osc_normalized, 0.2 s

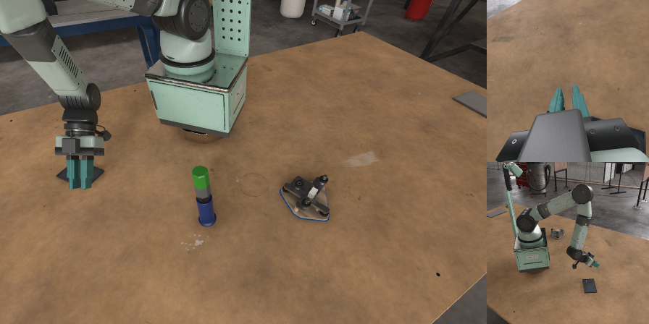R 401 -173 84, 70 21 -68, 28 -96 -1, 19. Camera 656 319 605, -65 -16 -75, -27 96 3

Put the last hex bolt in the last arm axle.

[-0.192, -0.191, -0.095, -0.007, -0.027, -0.070, 0.59]
